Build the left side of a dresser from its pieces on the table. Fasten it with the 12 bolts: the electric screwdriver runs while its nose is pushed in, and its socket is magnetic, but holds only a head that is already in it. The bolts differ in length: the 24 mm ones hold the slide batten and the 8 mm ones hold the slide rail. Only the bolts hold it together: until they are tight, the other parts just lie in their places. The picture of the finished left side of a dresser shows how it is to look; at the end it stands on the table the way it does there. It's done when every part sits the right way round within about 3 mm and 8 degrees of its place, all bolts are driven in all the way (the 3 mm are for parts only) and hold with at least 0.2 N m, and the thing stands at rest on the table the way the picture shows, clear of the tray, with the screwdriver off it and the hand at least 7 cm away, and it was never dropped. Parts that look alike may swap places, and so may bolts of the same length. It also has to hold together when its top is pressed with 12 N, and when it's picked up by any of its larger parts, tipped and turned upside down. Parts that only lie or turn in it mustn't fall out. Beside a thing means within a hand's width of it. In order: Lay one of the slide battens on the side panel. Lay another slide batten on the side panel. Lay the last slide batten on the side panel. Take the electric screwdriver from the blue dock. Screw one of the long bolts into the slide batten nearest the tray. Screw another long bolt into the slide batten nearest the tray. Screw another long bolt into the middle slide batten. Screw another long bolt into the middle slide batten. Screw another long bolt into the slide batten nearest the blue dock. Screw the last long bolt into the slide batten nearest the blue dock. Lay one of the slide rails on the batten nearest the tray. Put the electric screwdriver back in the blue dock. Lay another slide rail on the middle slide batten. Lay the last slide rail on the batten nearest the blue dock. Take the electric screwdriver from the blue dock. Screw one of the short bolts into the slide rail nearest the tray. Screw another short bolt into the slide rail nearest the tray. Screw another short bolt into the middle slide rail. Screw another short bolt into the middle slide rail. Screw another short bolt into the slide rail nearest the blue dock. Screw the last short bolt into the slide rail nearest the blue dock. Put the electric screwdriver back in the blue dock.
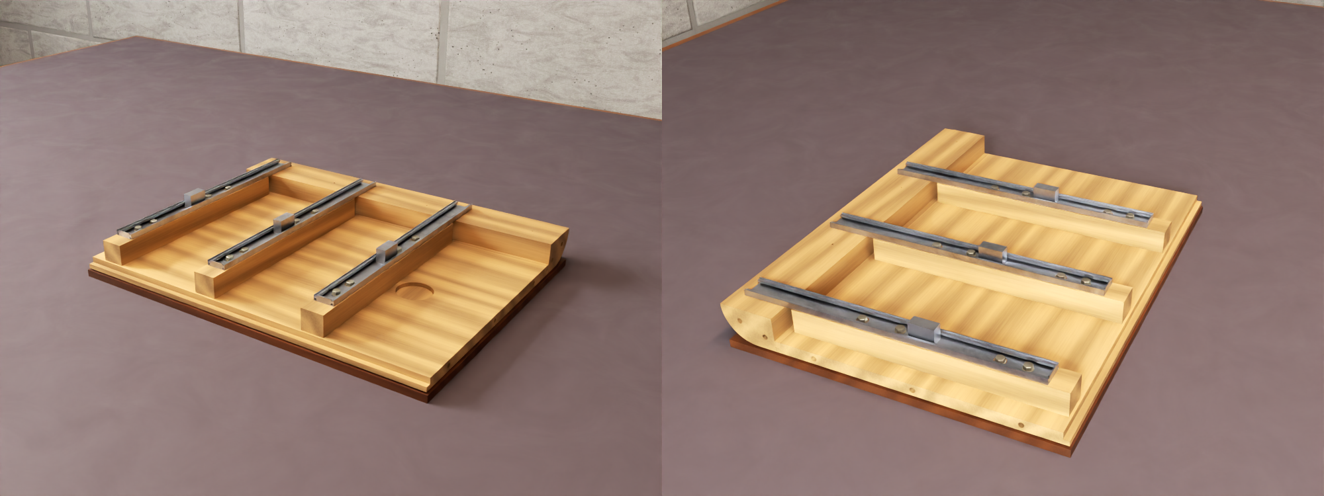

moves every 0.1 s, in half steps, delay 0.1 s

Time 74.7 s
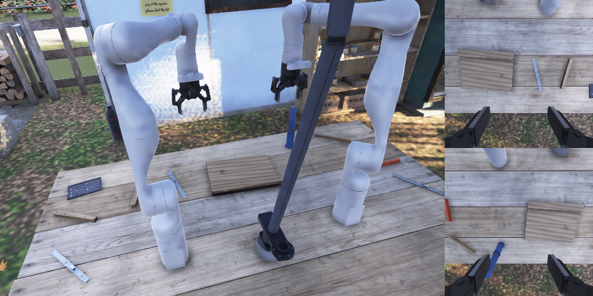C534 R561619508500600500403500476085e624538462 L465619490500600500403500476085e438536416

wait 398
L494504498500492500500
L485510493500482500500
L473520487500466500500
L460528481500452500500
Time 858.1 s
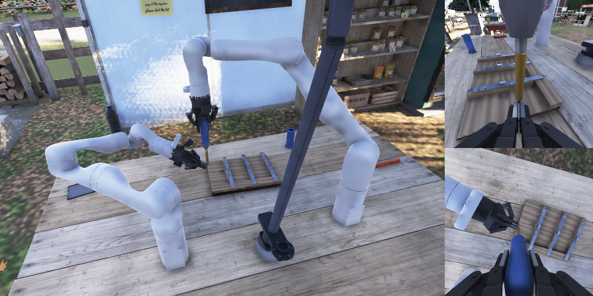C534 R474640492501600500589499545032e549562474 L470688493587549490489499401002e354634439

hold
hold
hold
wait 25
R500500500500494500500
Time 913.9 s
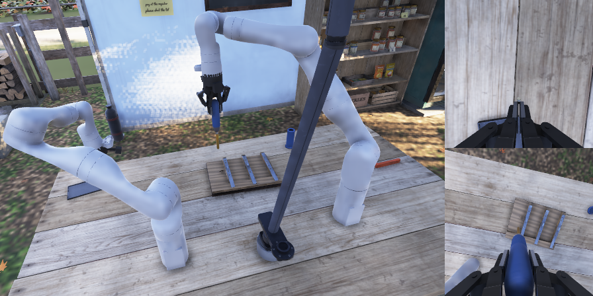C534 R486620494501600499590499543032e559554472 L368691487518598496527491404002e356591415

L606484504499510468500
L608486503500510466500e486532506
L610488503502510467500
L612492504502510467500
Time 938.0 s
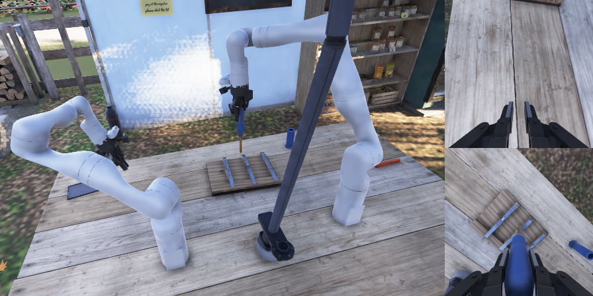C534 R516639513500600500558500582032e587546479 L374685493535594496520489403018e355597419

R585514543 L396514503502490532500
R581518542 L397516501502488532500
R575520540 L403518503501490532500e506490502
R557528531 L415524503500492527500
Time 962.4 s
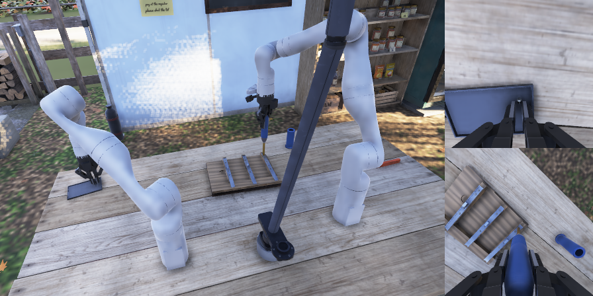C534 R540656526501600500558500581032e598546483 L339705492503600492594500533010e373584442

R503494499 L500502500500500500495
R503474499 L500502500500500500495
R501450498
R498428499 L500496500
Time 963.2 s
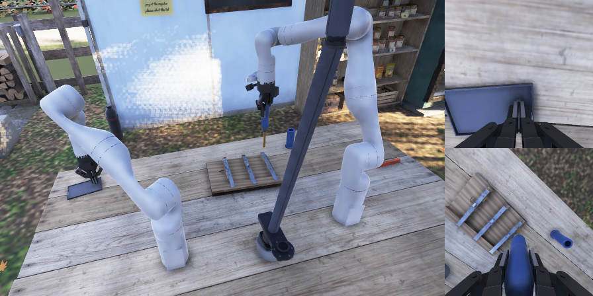C534 R540641526501600500558500581032e599543478 L339704492503600492594500533002e373583442

L500472500
L497460503
L499466502
L503478499
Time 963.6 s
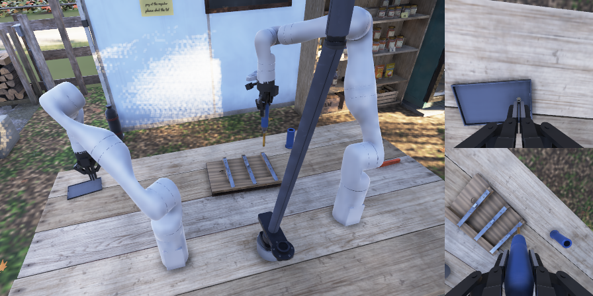C534 R540641526501600500558499581032e599543478 L339697492503600492594500534002e374580440

hold
L500498500
hold
hold
hold
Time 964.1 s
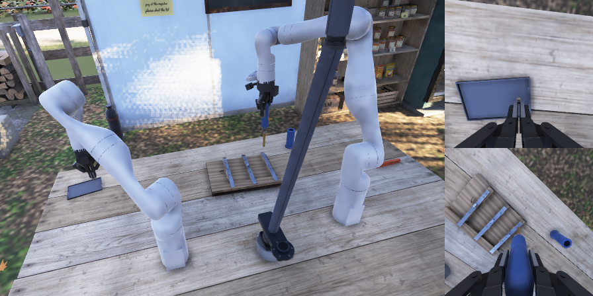C534 R540641526501600500558499581032e599543478 L339696492503600492594500533002e375579440

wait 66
R495496496 L506498500501502498500
R487490489 L521496500502508494500
R469480480 L544490501502518488500
R448468471 L567484500504530480500
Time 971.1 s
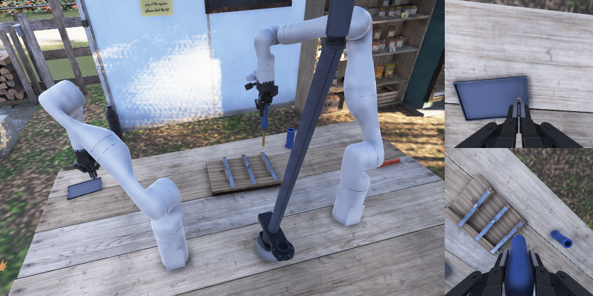C534 R538640524501600500559500581032e598543477 L342695492506600492596497529002e375579439

R434462464 L586482500506538473500
R427462460 L597482497508542469500
R423464457 L607482500510544469500e483502474
R418462453 L606482498512544470500
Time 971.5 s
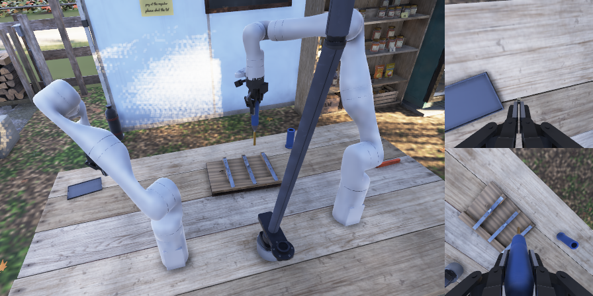C534 R522632515501600500558499581032e589544477 L365691492525597493597475496002e373577434

R417464451 L606484498512542468500
R419468451e446518506 L608486496515542467500
R420472454 L608486498517542466500
R421472452 L604486497519540466500
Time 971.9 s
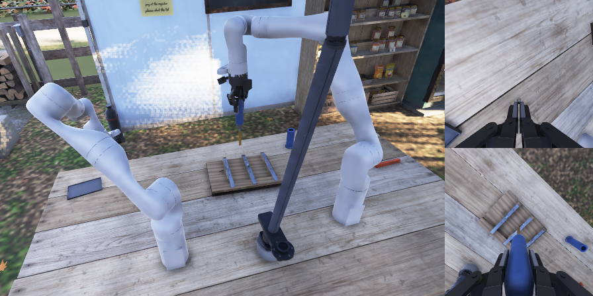C534 R506625506501600500558499581032e577548477 L385688492542591492584458466002e369579430

R421476450 L606490498521540467500
R424484455 L605490499525538468500
R436490465 L605494499527536467500
R455492475 L607496500529534467500
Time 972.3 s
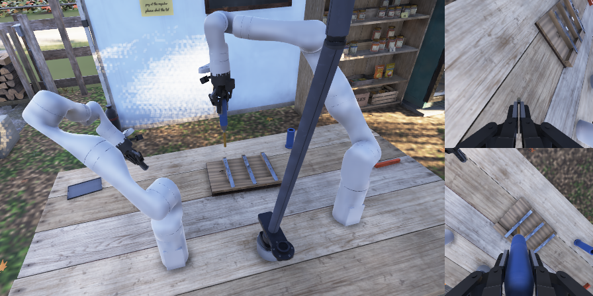C534 R490621496501600500558499581032e562554475 L408686492560580492559450437002e364586429

R476494488 L609498501529534467500e465564499
R492498498 L606498502531532468500
L605502499534530467500
L607504500535528467500
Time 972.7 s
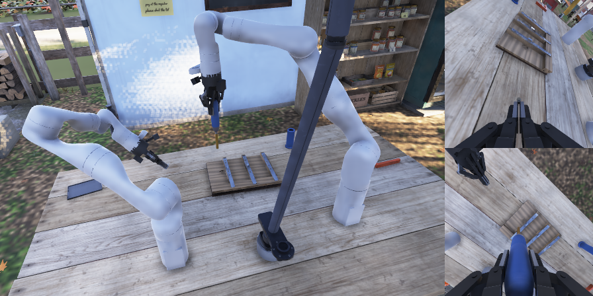C534 R485620493501600500558499581032e559555475 L431685492575566491528457414002e357600430

L605506499537524468500
R500496500 L606504502538524466500
L602506503537522468500
L599506500537520470500
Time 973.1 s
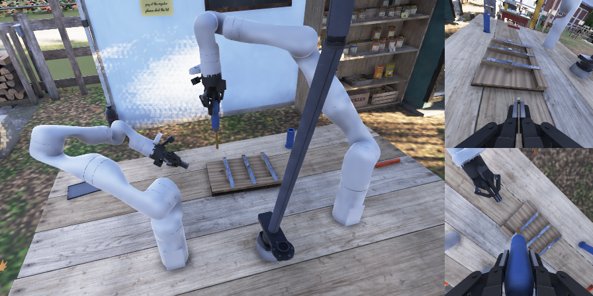C534 R485620494501600500558499581032e559555475 L454686492587548491502479402002e353621434

L578506497531516476500
L555506498520510483500
L529504501511504491500
hold
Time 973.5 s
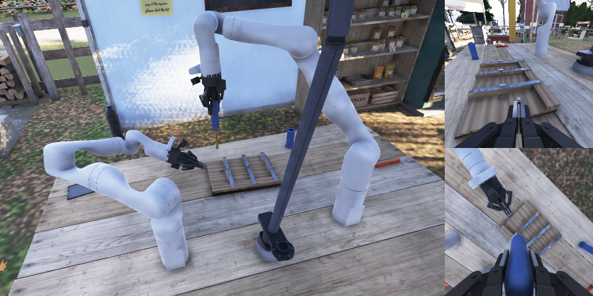C534 R485620494501600500558499581032e559555475 L470687492593536490489500401002e353635438

hold
hold
hold
hold
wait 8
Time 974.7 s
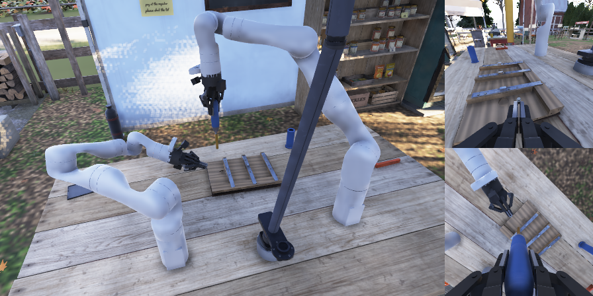C534 R485620494501600500558499581032e559555475 L470688492593536490489500401002e353635438

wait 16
R498500499
R490502499
R478508497500504500500
R464516493500506500500
R452524491500508500500
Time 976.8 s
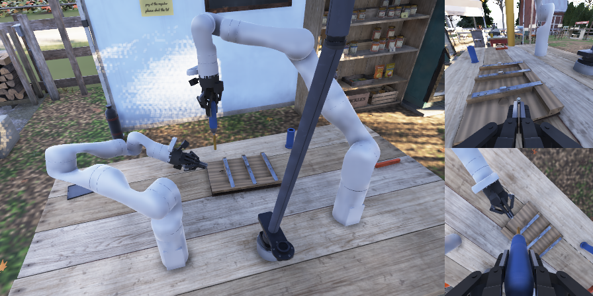C534 R481622493501600500560500580032e555558475 L470688492593536490489500401002e353635438

R451534491500506500500
R462538494500506500500
R480530496
R494518498
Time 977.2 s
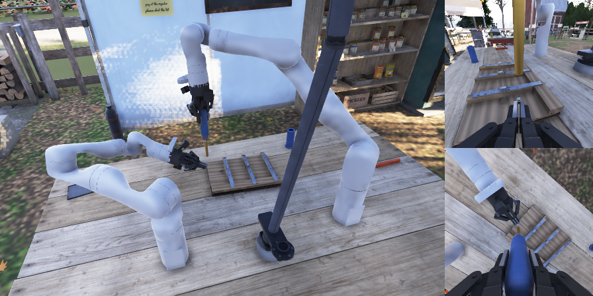C534 R473630492502600500564499577032e547563474 L470688492593536490489500401002e353635438

hold
hold
R500496500
R500498500
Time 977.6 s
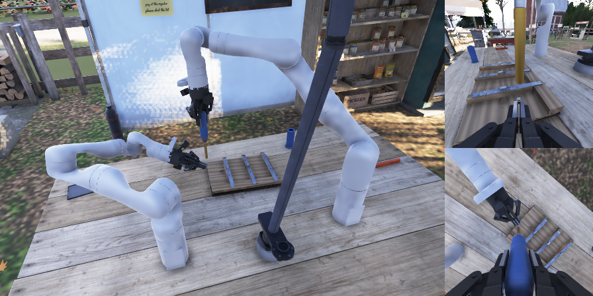C534 R473631491501600500564500577032e548563475 L470688492593536490489500401002e353635438

hold
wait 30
R500500500
R500508500
R500520500
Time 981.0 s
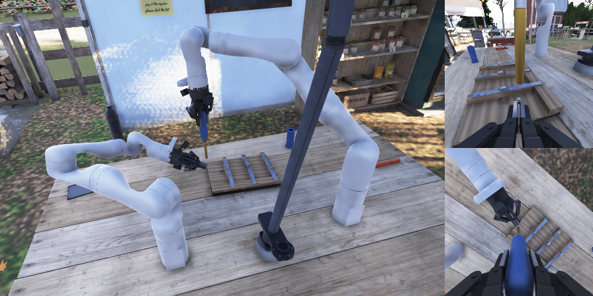C534 R473632491501600500564500577032e548563475 L470688492593536490489500401002e353635438

R499526502
R497526501
R497520501
R500514500
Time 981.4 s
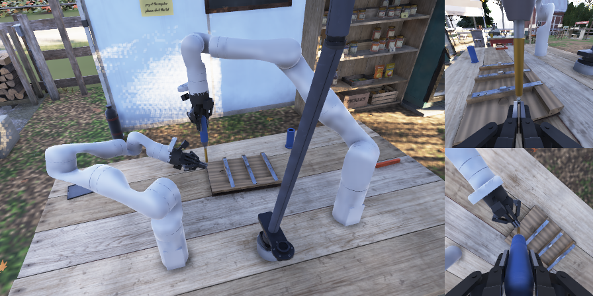C534 R472638492501600500564499577032e548563476 L470688492593536490489500401002e353635438

R500510500 L500498500
R500506500
R500502500500496500500
R500500500499494502500
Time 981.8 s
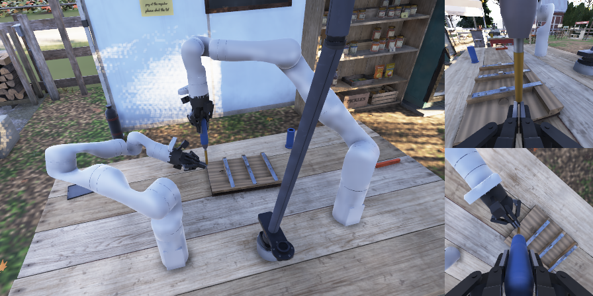C534 R472639492501600500563499578032e548563476 L470687492593536490489500401002e353635438

R500500500500500500500
R500498500500506500500
hold
hold
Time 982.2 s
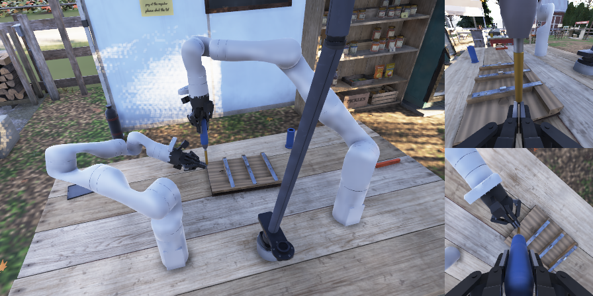C534 R472639492501600500564500577032e549563476 L470687492593536490489500401002e353635438

hold
R500500500
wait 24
L500500500500500500508
hold
hold
hold
